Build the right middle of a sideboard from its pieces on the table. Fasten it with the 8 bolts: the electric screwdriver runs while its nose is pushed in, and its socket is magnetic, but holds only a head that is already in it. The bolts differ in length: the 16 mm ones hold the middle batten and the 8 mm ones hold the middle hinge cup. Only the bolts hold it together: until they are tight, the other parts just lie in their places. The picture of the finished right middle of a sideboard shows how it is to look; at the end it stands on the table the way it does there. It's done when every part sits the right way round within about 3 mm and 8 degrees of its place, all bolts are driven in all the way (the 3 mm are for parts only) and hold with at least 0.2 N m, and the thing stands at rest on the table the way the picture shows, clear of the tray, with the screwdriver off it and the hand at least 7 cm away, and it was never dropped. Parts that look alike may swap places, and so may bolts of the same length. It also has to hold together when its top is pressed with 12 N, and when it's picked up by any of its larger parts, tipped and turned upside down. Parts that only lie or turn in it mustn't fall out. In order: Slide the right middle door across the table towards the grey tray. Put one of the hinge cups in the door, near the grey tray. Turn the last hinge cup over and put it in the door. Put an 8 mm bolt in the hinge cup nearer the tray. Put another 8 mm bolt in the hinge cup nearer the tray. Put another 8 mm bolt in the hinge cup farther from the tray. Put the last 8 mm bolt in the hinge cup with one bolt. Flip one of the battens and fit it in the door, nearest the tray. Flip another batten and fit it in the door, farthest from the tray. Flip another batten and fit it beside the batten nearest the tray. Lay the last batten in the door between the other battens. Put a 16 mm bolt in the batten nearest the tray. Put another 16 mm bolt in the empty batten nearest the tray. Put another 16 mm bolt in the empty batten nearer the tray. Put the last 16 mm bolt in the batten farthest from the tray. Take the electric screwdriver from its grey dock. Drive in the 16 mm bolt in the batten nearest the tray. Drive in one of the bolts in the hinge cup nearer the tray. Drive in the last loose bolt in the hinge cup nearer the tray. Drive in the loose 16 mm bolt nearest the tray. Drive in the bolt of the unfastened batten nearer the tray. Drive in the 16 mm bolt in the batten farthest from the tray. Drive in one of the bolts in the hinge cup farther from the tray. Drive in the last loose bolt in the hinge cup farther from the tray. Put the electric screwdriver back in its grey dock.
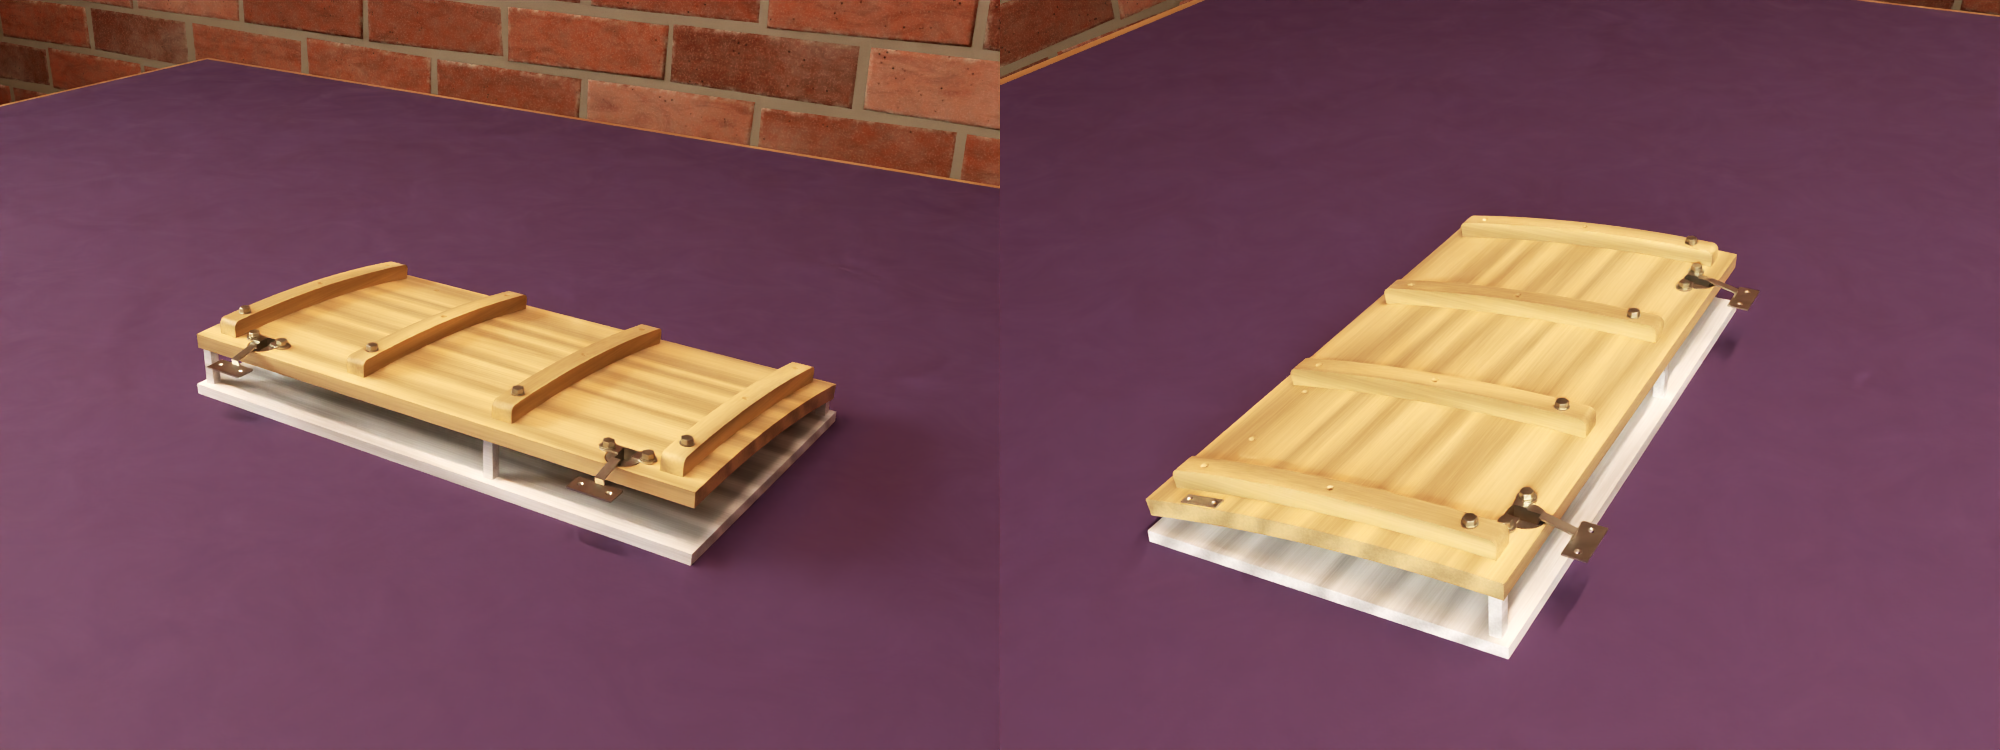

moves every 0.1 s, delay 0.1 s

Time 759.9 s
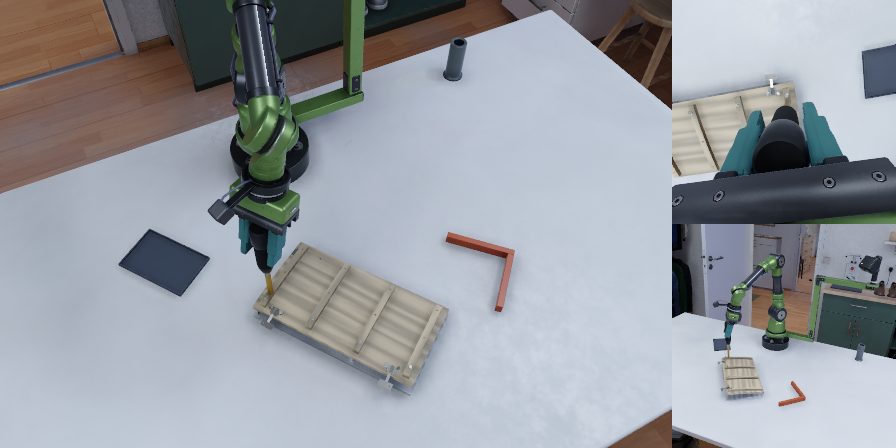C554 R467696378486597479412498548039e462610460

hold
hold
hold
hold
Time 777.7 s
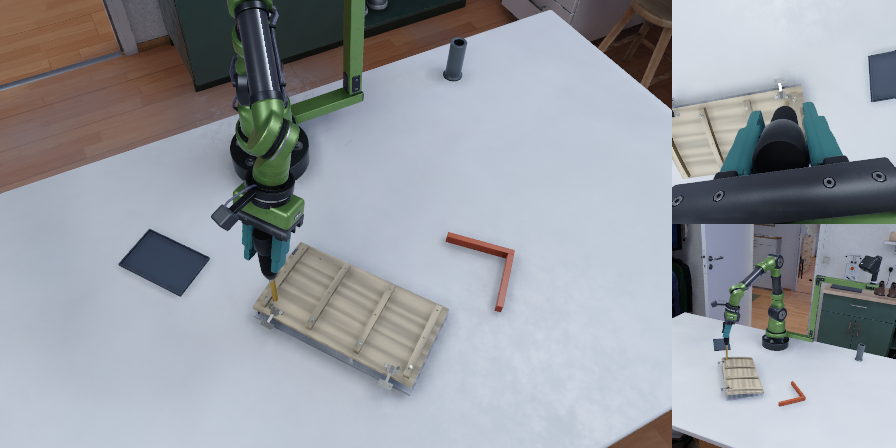C554 R469695374487597478412500548039e462611458

R500500500
hold
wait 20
R499499499
R497501496
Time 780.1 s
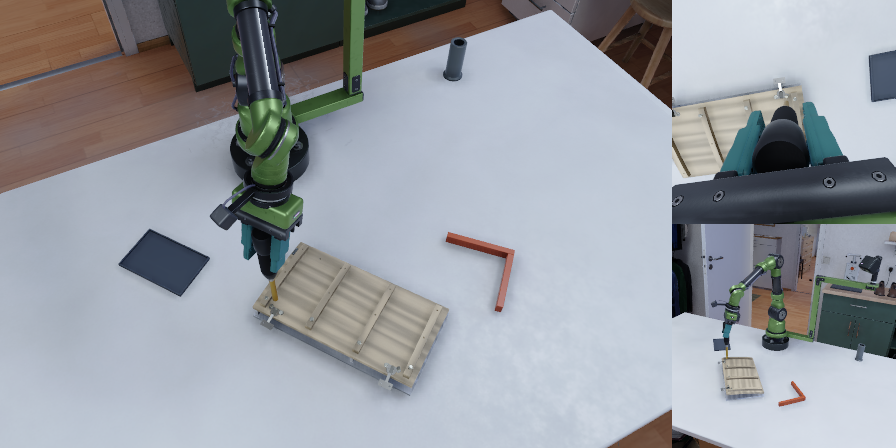C554 R468695374487597478412499548039e462611458

R496502495
R497502496
R498501498
hold
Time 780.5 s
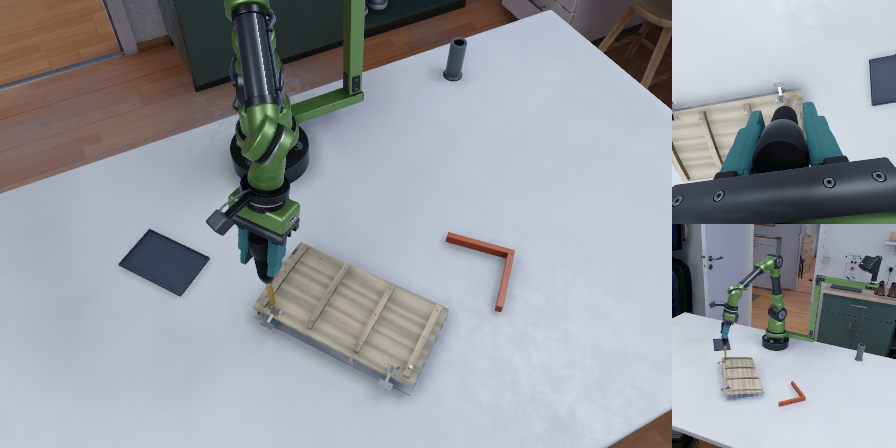C554 R467696372487597478412499548039e462611456

R499501500
hold
R500501500
R500502500
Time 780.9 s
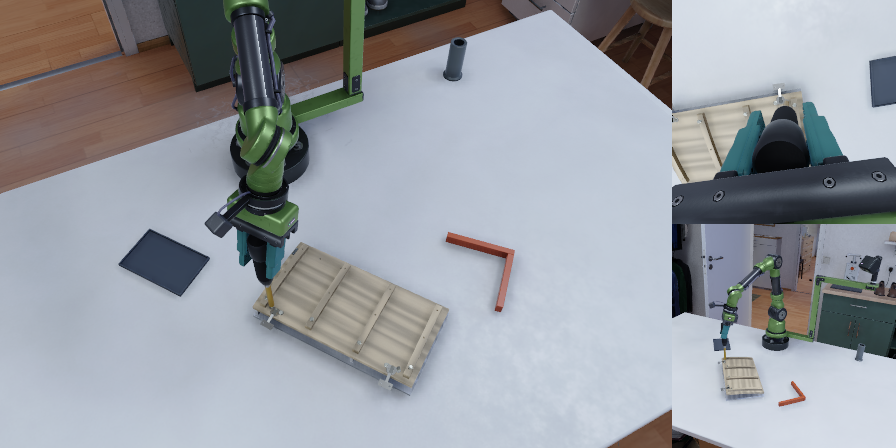C554 R467696372487597478412499548039e462611456

R500502499
R499501498
R499500498
R500500498
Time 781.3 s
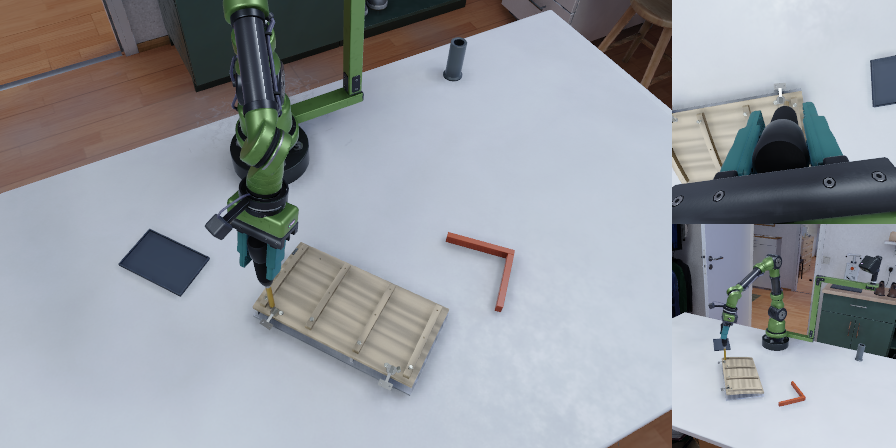C554 R467697372488597479412499548039e462611455

R501500498
R501500500
R500500501
R498500501
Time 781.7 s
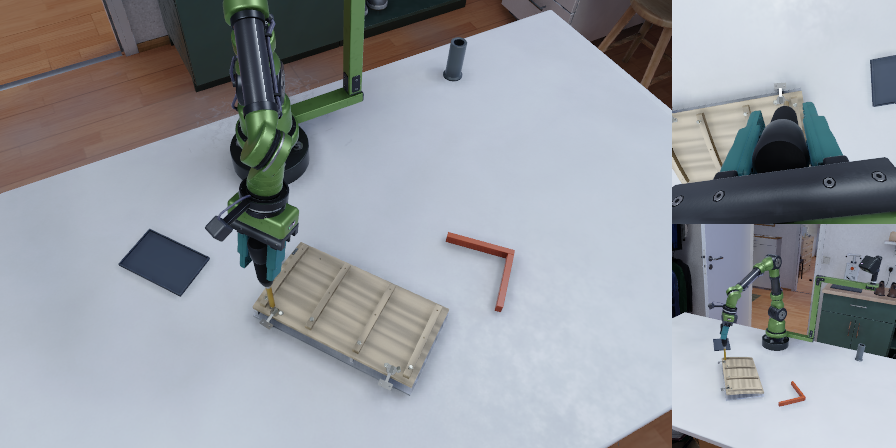C554 R467697372487597479412499548039e462611455

R497500500
hold
R498500499
R499500498
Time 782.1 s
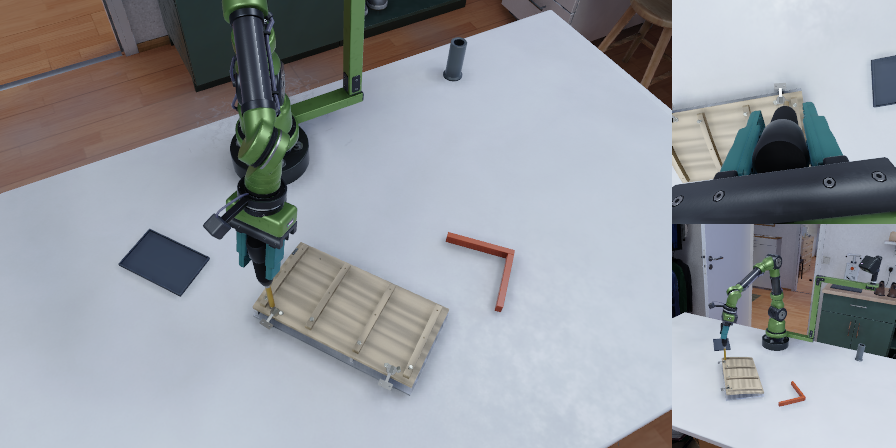C554 R467697372488597478412500548039e462611455

hold
R501501499
hold
R500501500
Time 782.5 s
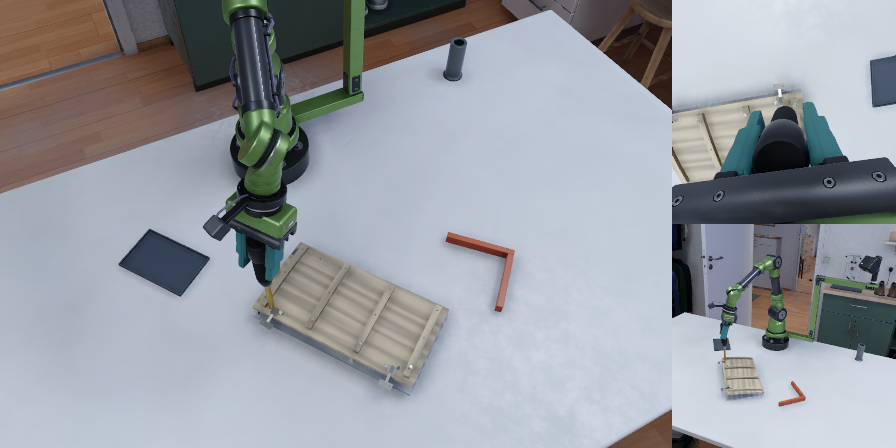C554 R467697372488597479412499548039e462611455

hold
hold
hold
hold
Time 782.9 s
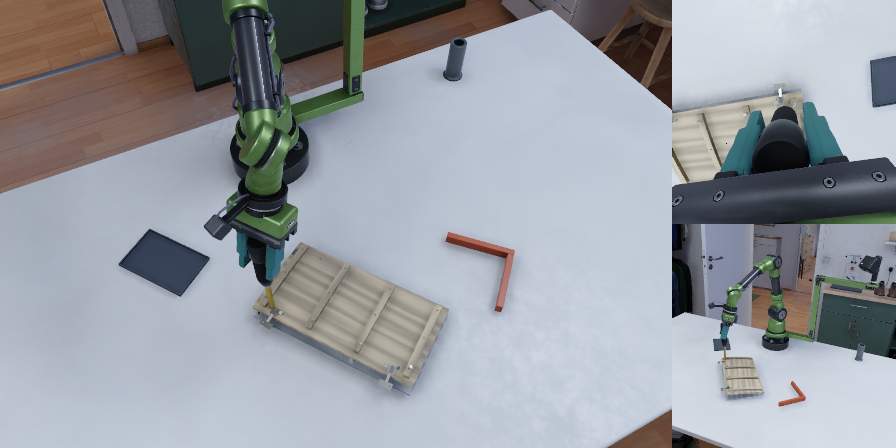C554 R467697372488597479412499548039e462611455

hold
hold
hold
hold
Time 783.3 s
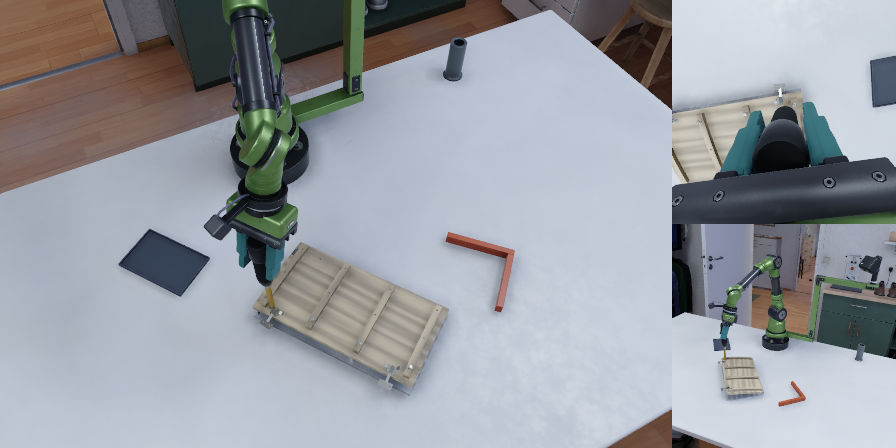C554 R467697372488597479412499548039e462611455

hold
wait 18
R501500499
hold
R501500498
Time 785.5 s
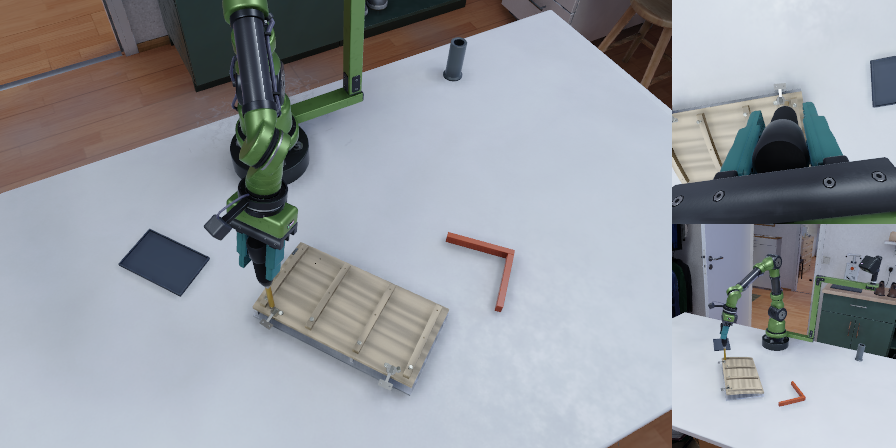C554 R467697372487597479412499548039e462611455

R499500498
R497500498
R496500500
R497500501
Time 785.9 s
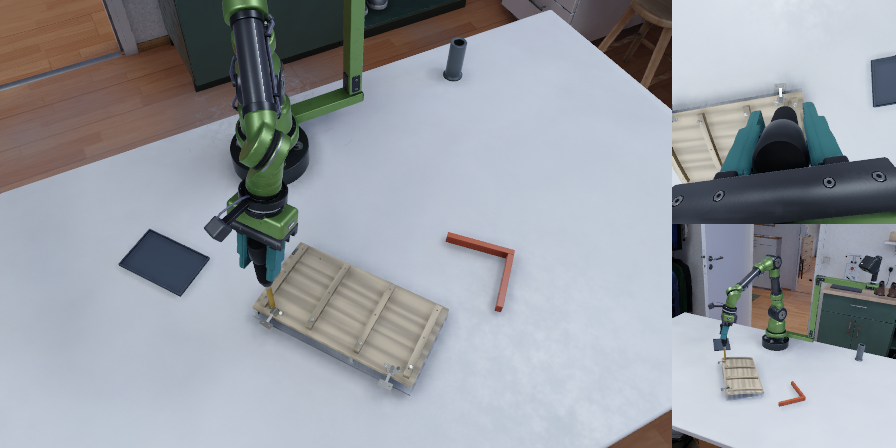C554 R467697372488597479412500548039e462611455

R498500502
R500501501
R501501500
R502501499
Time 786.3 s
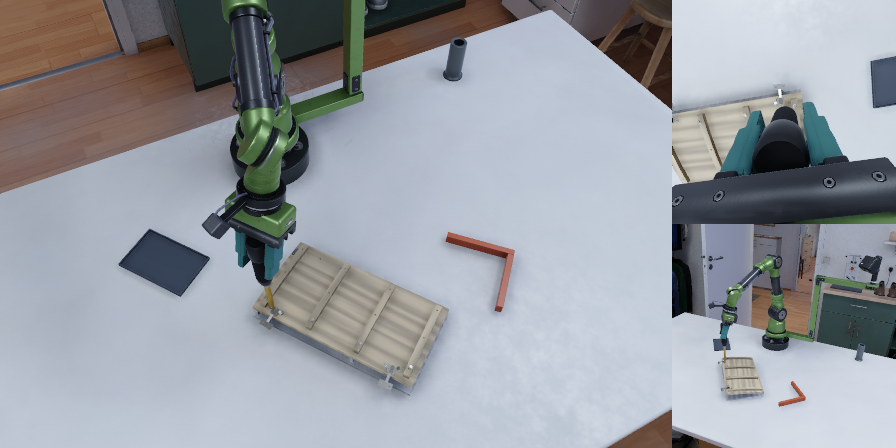C554 R466697372488597478412500548039e462611455

hold
R500501499
hold
hold
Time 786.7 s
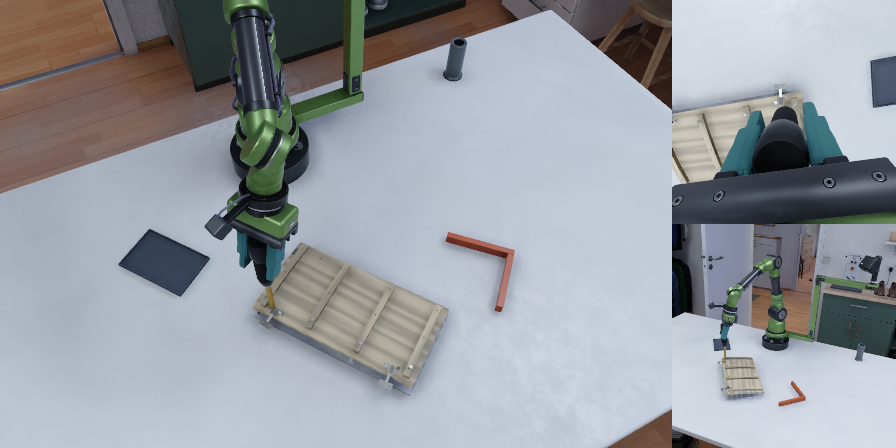C554 R467697372488597479412499548039e462611455

hold
hold
hold
hold
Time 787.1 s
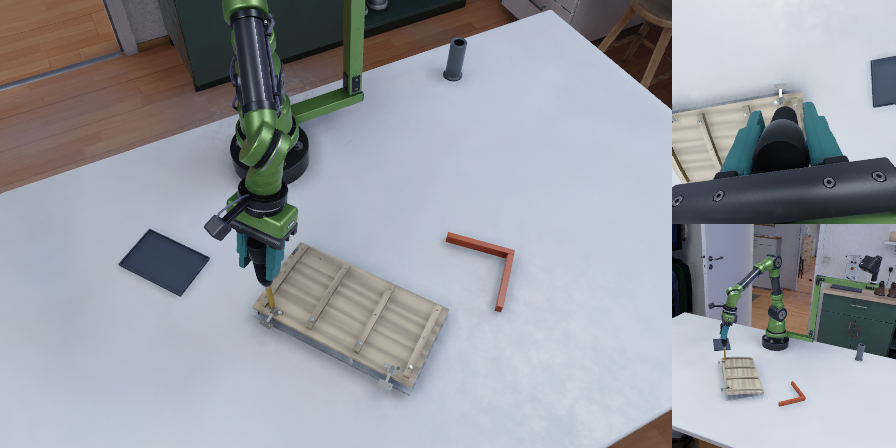C554 R467697372488597479412499548039e462611455

hold
hold
hold
hold
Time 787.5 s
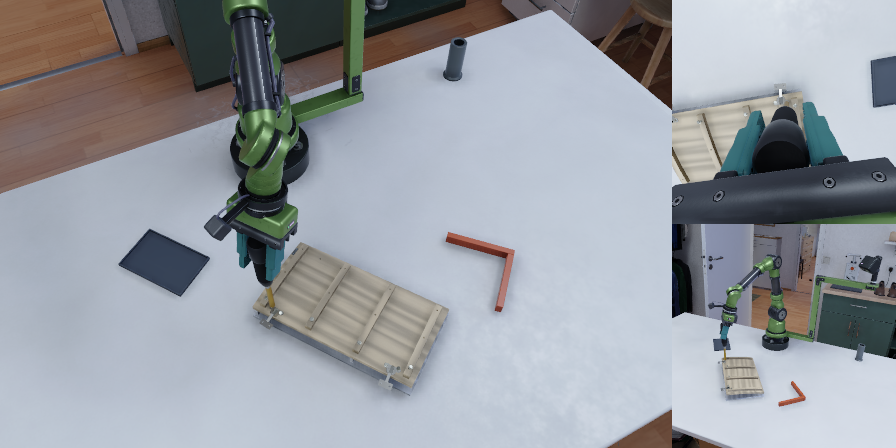C554 R467697372488597479412499548039e462611455

hold
hold
hold
hold
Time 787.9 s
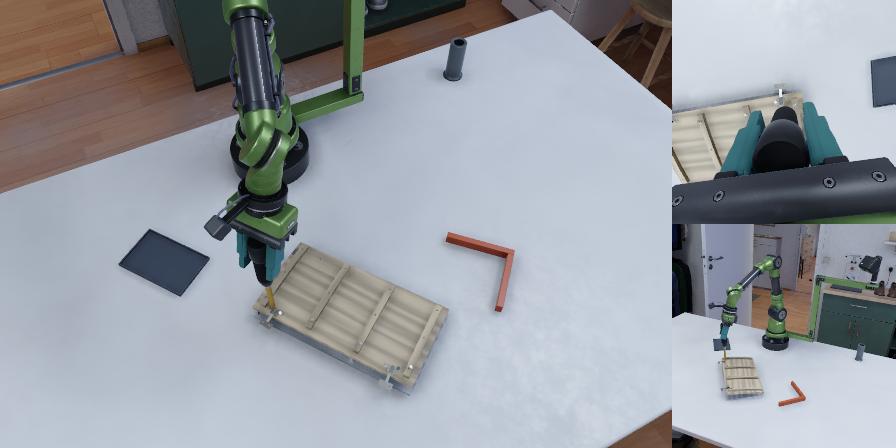C554 R467697372488597479412499548039e462611455

hold
hold
hold
hold
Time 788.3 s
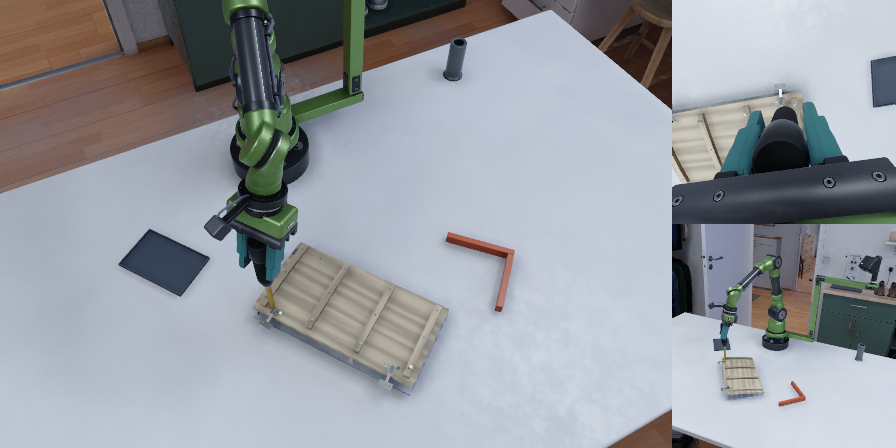C554 R467697372488597479412499548039e462611455

hold
hold
hold
hold
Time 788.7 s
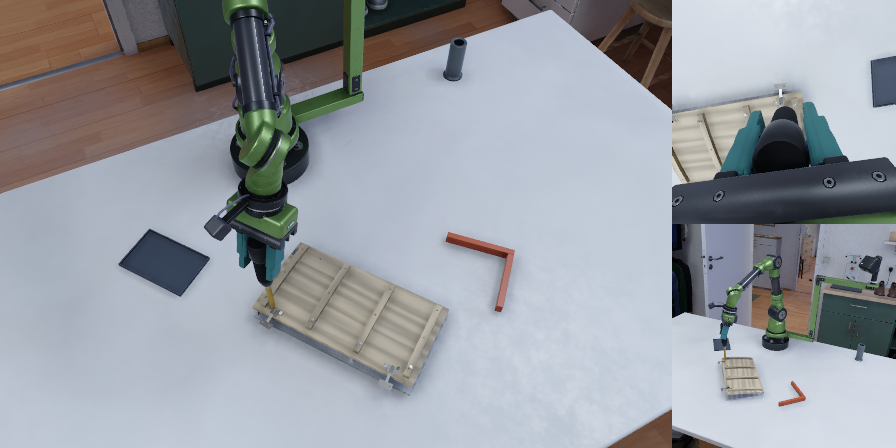C554 R467697372488597479412499548039e462611455

hold
hold
R498500500
R496500500
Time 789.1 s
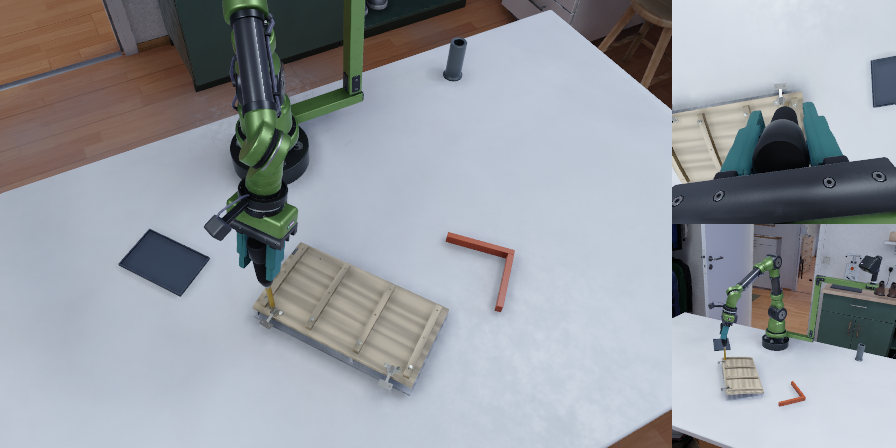C554 R467697372488597479412499548039e462611455

hold
R498500498
R501501497
R503501497
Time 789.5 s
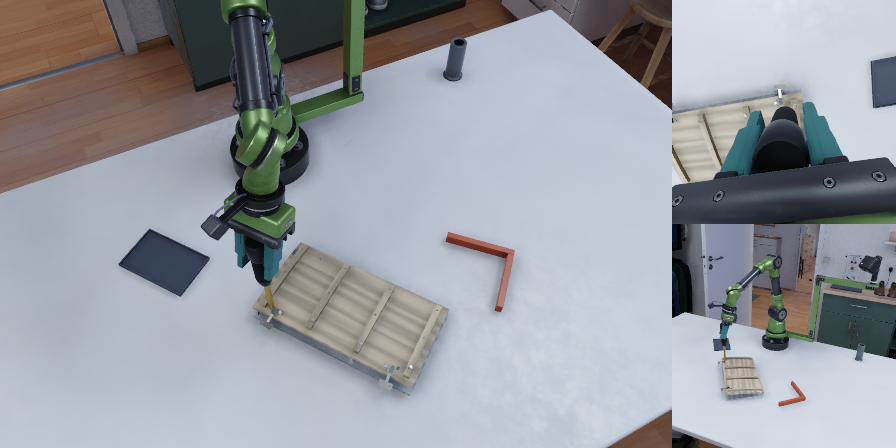C554 R466697372488597479412500548039e462611454

R503500499
R503500500
R501500501
R499500502
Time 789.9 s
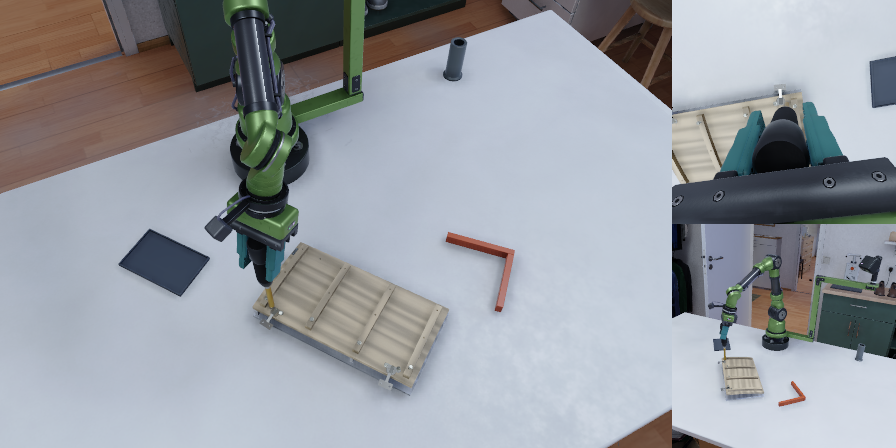C554 R467697372487597479412498548039e462611455

R497501501
R497501500
R498501499
R500501499
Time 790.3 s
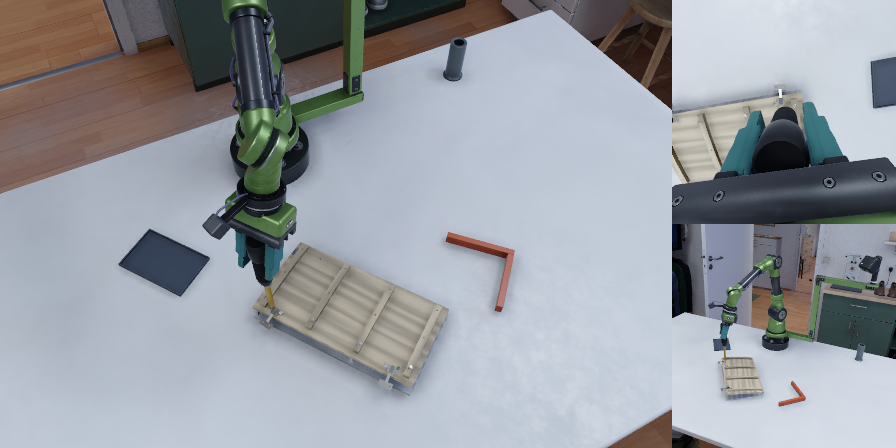C554 R466697372488597478412500548039e462611455

hold
hold
R500501499
hold
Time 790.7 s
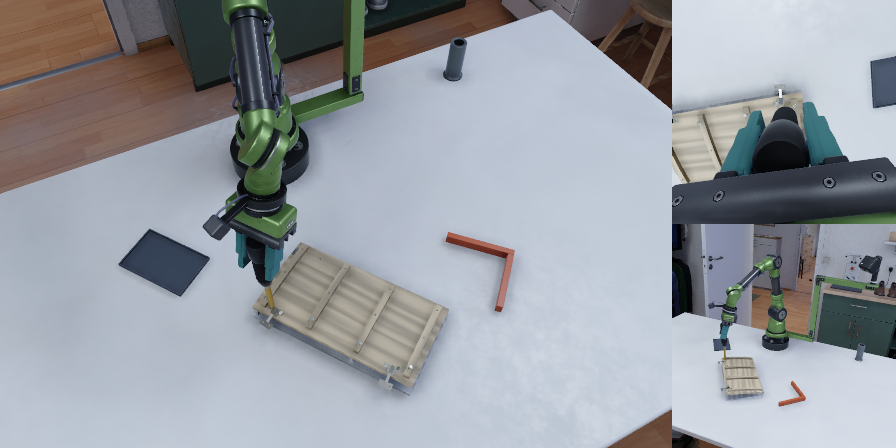C554 R466697372488597478412500548039e462611455

Re504500500
hold
hold
hold
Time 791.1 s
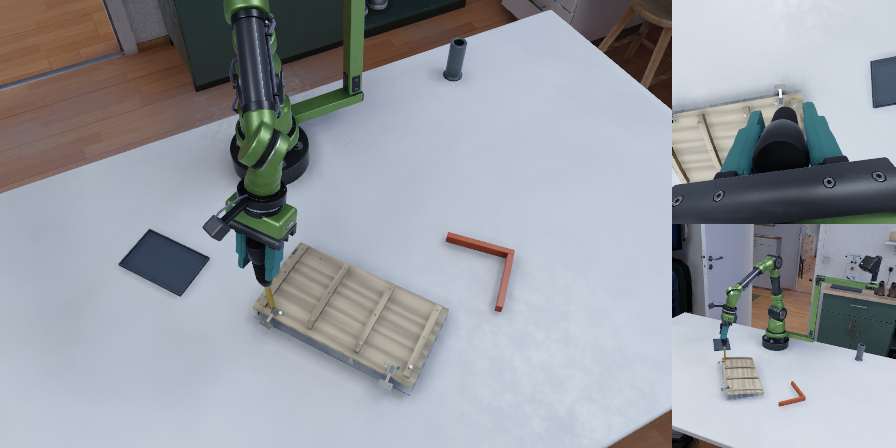C554 R466697372488597479412499548039e463611455

hold
hold
hold
hold
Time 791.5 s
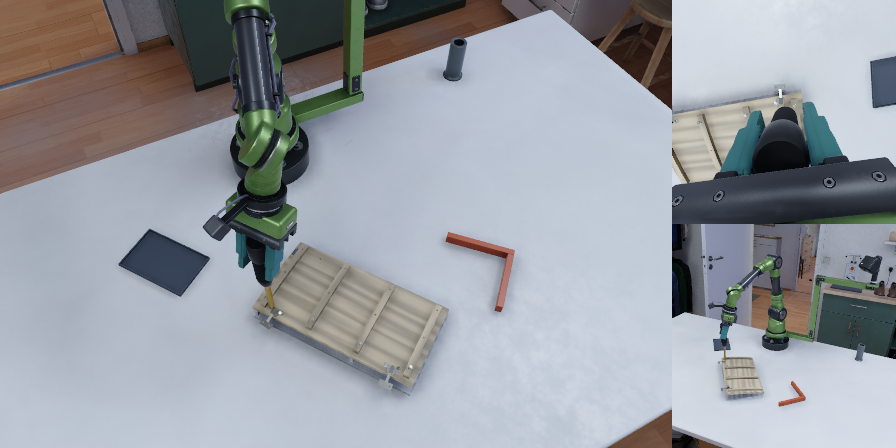C554 R466697372488597479412499548039e463611455

hold
hold
hold
hold
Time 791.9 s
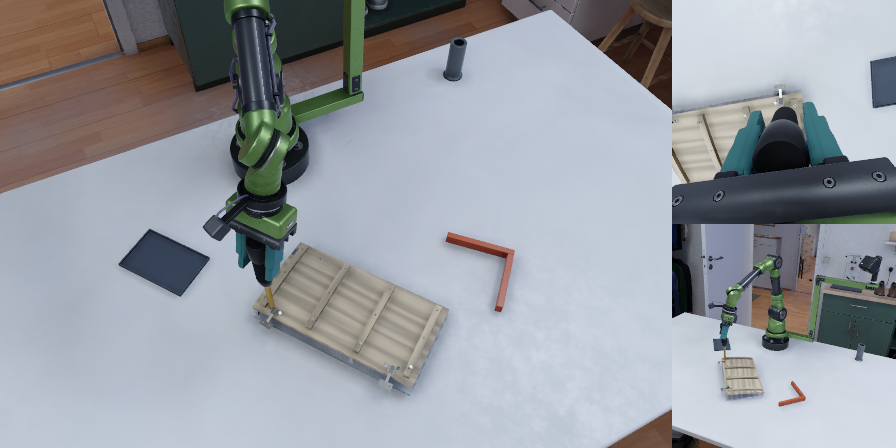C554 R466697372488597479412499548039e463611455

hold
hold
hold
hold
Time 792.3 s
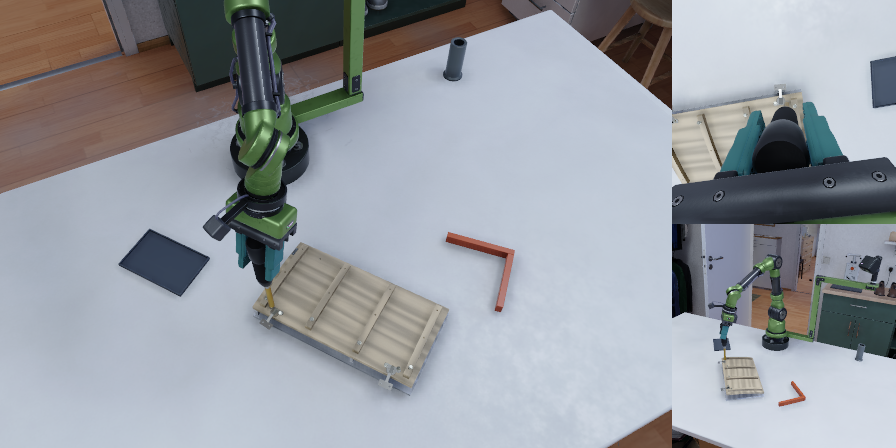C554 R466697372488597479412499548039e463611455

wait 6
R500501499
R500500498
hold
R498500499
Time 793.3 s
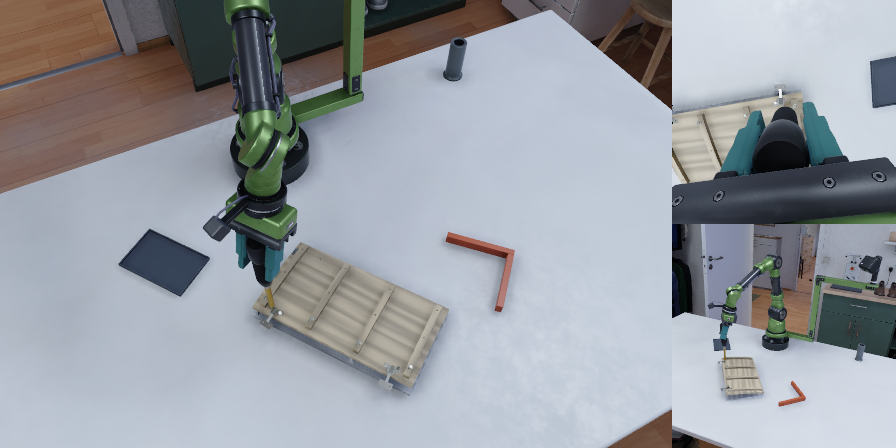C554 R466697372488597479412499548039e463611454

R497500500
R498500501
R500501501
R502501501
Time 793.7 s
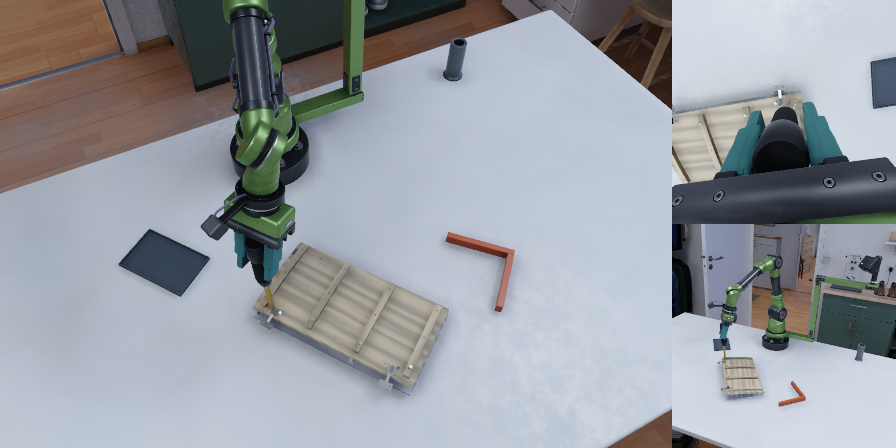C554 R466697372488597478412500548039e463611455

R502501500
R502501498
hold
R500500498
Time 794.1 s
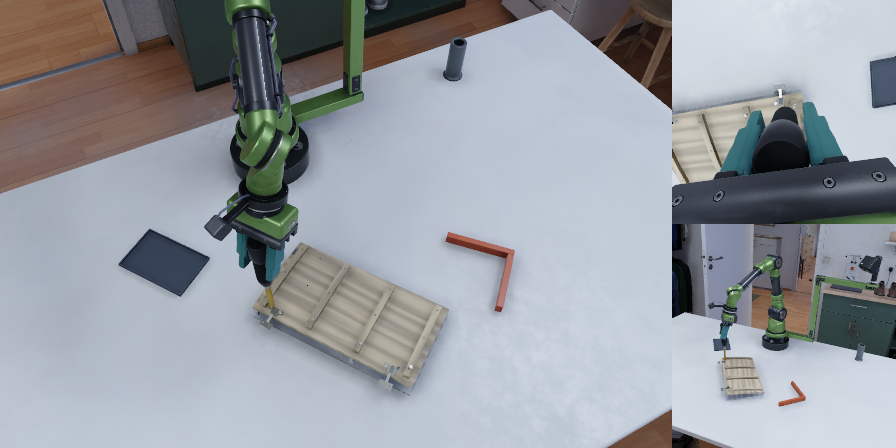C554 R467697372487597479412499548039e463611455

R499501499
hold
R499501500
hold
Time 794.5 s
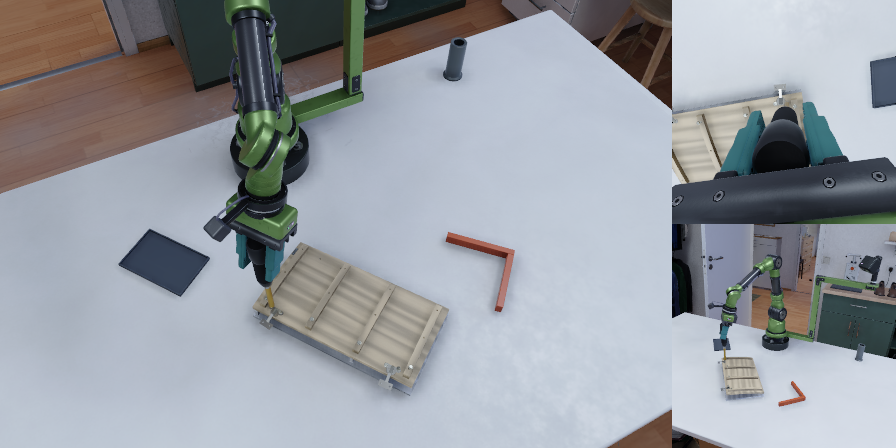C554 R466697372488597479412499548039e463611455

hold
hold
hold
hold
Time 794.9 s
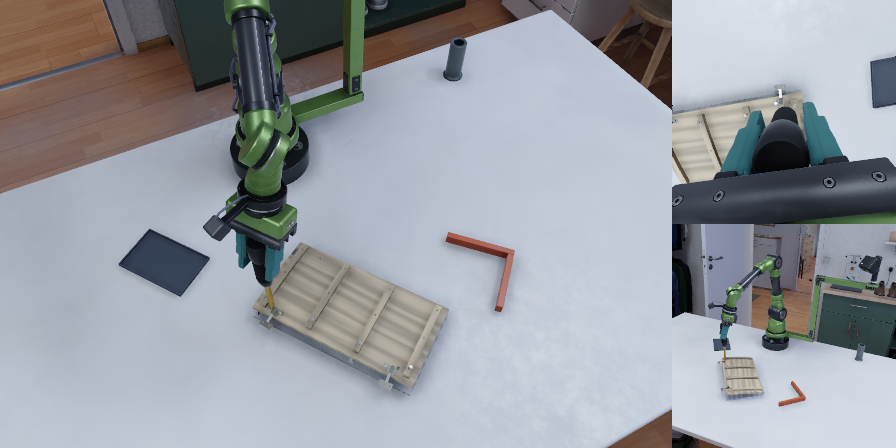C554 R466697372488597479412499548039e463611455

hold
hold
hold
hold
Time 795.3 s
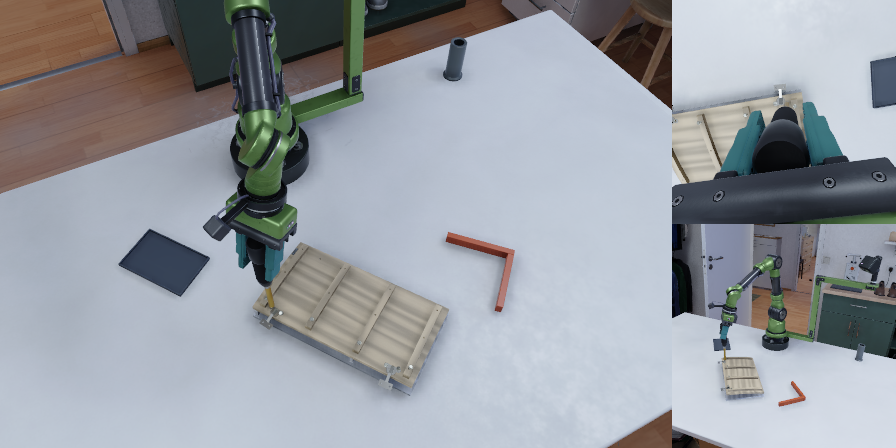C554 R466697372488597479412499548039e463611455

hold
hold
hold
hold
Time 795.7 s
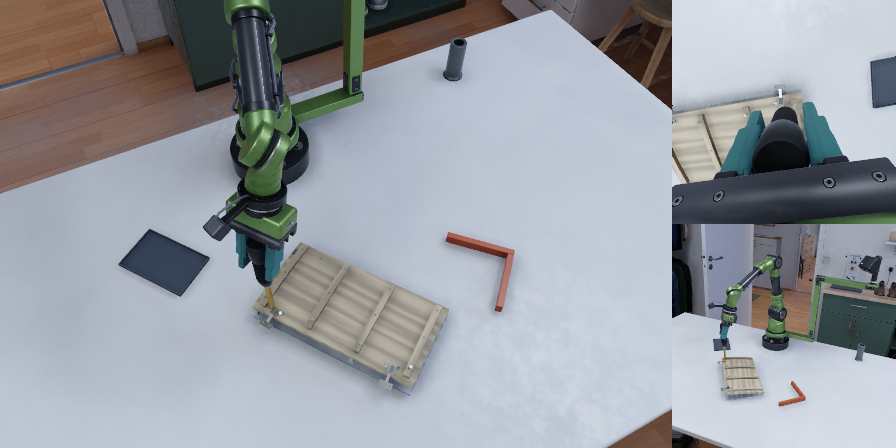C554 R466697372488597479412499548039e463611455

hold
hold
hold
hold
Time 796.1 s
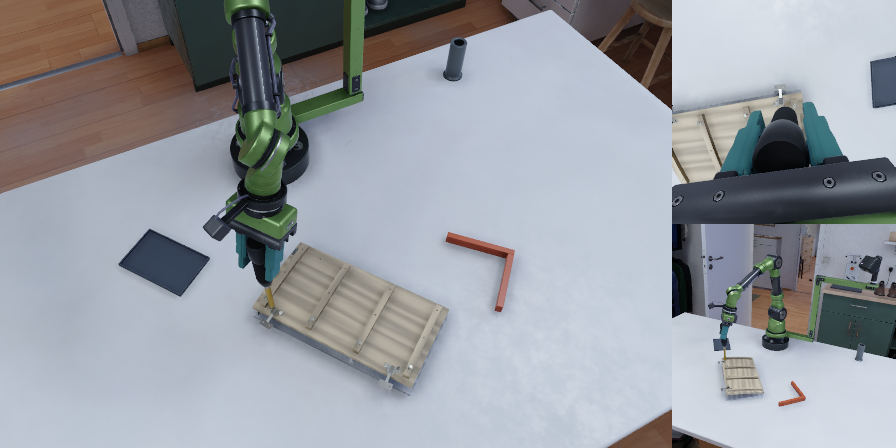C554 R466697372488597479412499548039e463611455

hold
hold
hold
hold
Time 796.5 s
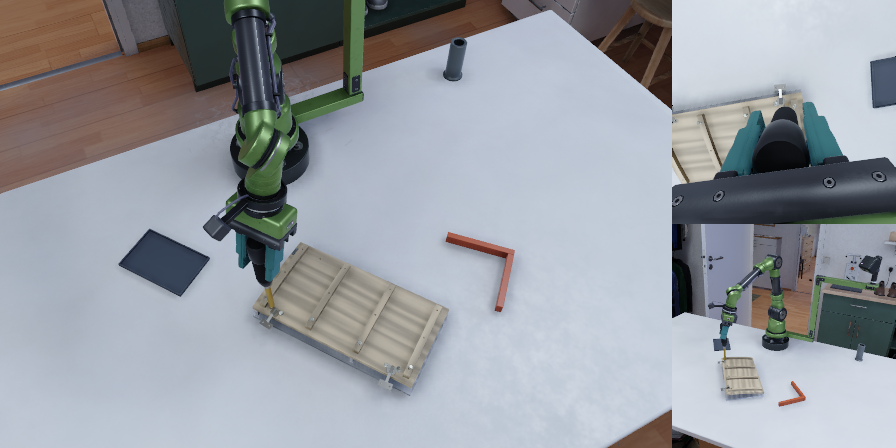C554 R466697372488597479412499548039e463611455

hold
R500500500
R499500501
R497500501
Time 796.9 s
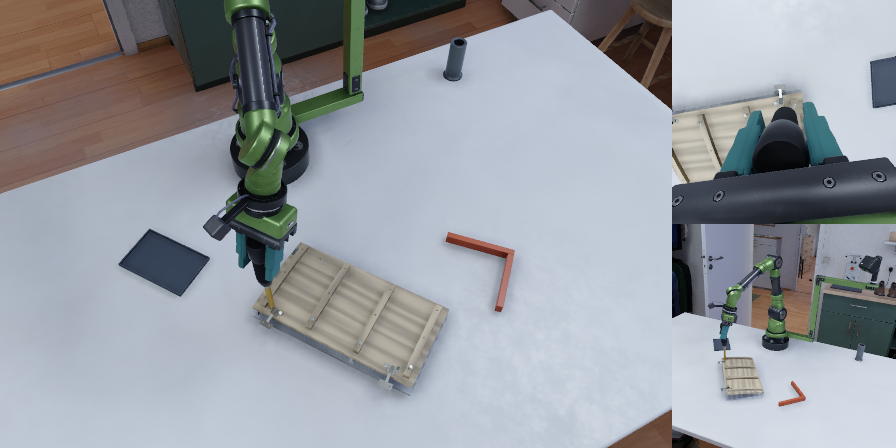C554 R466697372488597478412500548039e463611455

R496500500
R497501498
R499501497
R502500496
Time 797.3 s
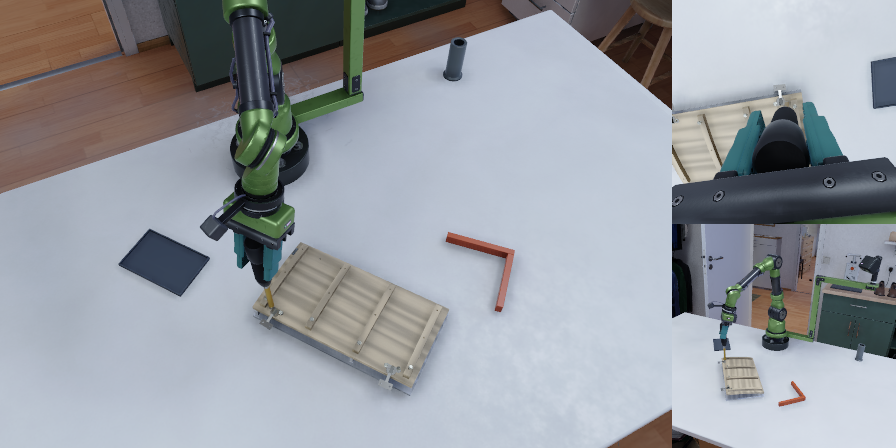C554 R466697372489597479412500548039e463611455

R504500497
R504501499
R502500500
R500500501
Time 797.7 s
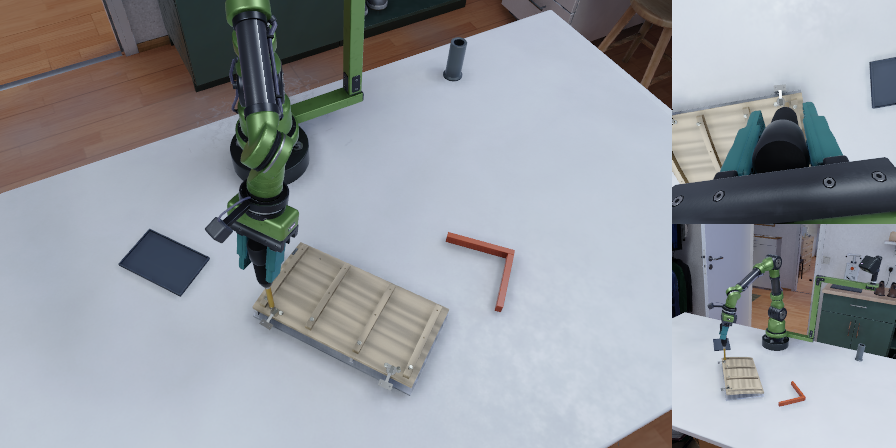C554 R467697371487597479412498548039e463611454

R499501501
R499501500
hold
hold
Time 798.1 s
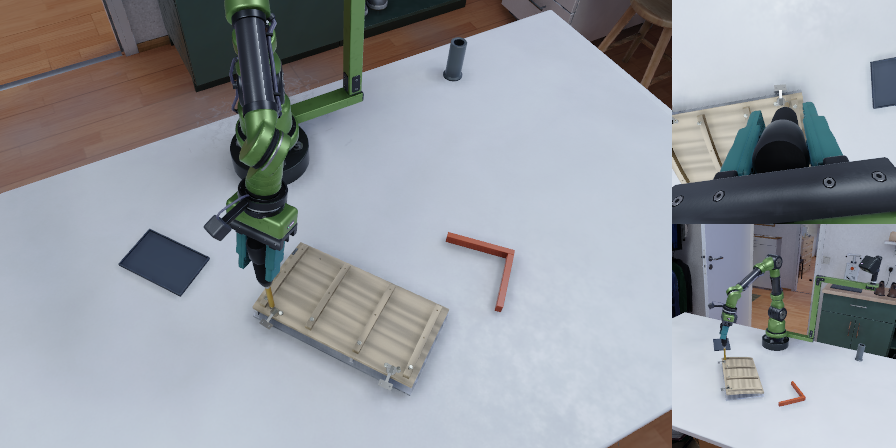C554 R466697372487597478412499548039e463611455

hold
hold
hold
hold
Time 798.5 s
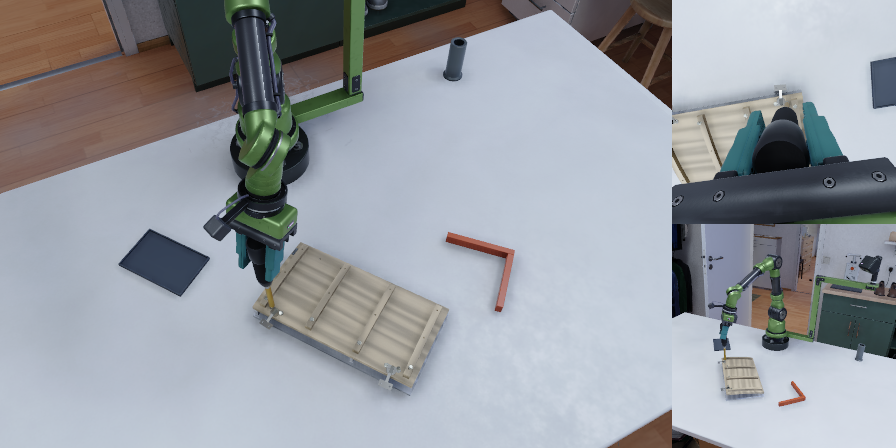C554 R466697372488597478412499548039e463611455

hold
hold
hold
hold
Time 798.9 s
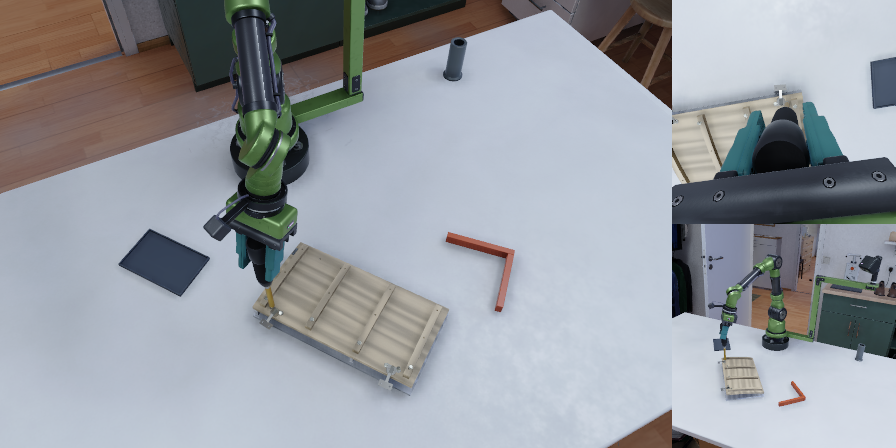C554 R466697372488597478412499548039e463611455

hold
hold
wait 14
R498501499
R497500499
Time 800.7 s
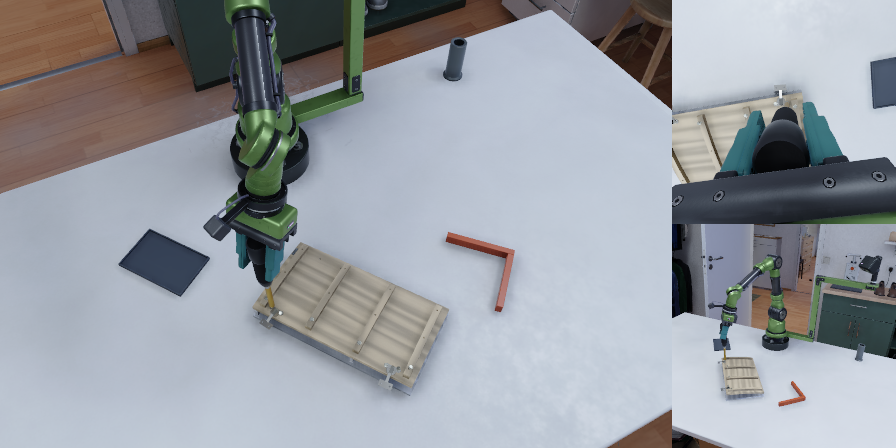C554 R466697372488597478412499548039e463611455

R497500500
R498500501
R500501500
R502501500
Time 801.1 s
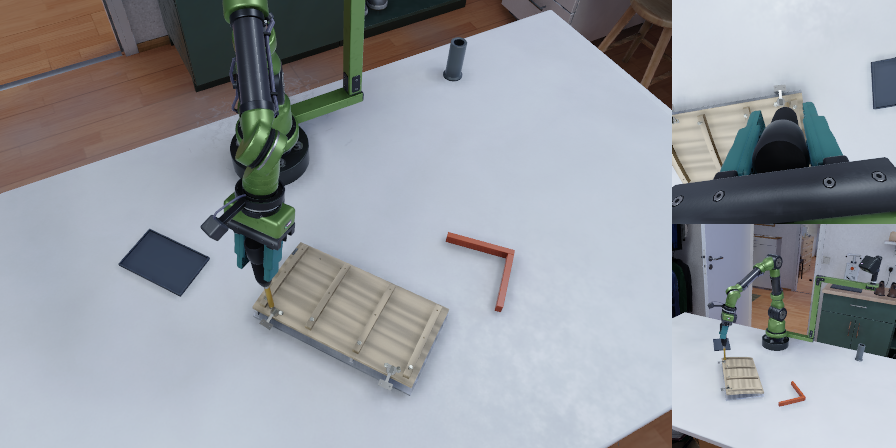C554 R466697372489597478412501548039e463611455

R503501499
R502501498
R500500497
R499500498
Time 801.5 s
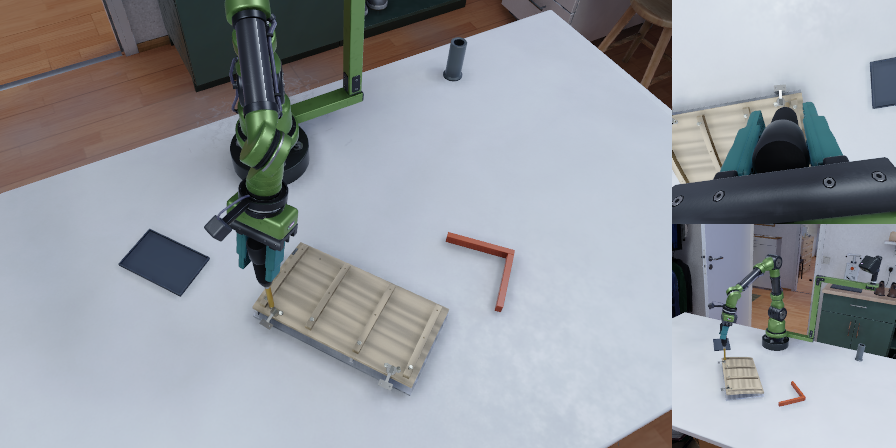C554 R467697371487597479412499548039e463611454

R498500499
R498500500
hold
R500501500
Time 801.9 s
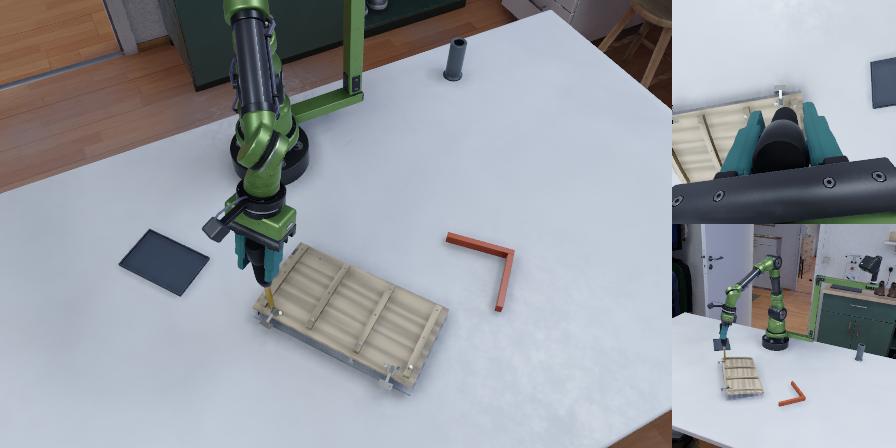C554 R466697371488597479412500548039e463611455

hold
hold
hold
hold
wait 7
